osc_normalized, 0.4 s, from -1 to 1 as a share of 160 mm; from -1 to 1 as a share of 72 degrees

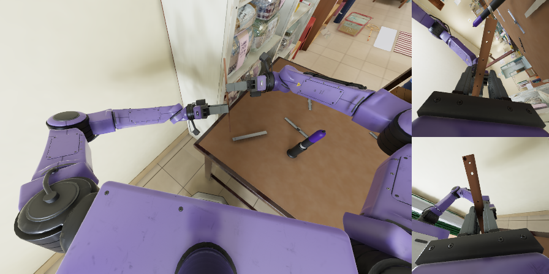R 548 3 260, -19 97 -18, 76 3 -65, 18. L 497 5 198, 19 -97 17, 76 4 -65, 38. Base. Camera 114 12 640, 47 9 -88, 19 -98 0

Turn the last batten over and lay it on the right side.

[0.000, 0.000, 0.000, 0.000, 0.000, 0.000, 0.99, -0.002, -0.006, 0.000, 0.000, 0.000, 0.000, 0.20, 0.000, 0.000, 0.000]
